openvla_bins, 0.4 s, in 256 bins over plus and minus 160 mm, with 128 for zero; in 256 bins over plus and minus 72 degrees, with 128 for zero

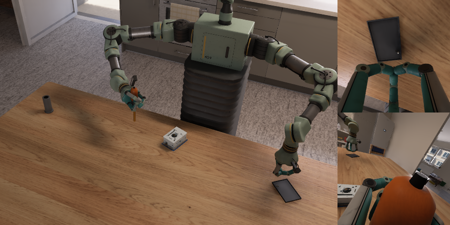R -133 -27 1558, 50 53 -69, -86 38 -34, 0, tips 0 0 136, -15 -16 80, 1 -1 85. L 489 267 1479, -4 79 61, -77 37 -53, 1, tips 0 9 131, 7 -4 131, -7 -4 130. Base. Camera 1158, 4 -79 -61

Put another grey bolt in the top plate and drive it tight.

128 128 128 128 128 128 4 128 128 128 130 128 127 128 128 128 74 101 140 129 119 122 0 128 128 128 128 128 128 127 128 128 128 128 128
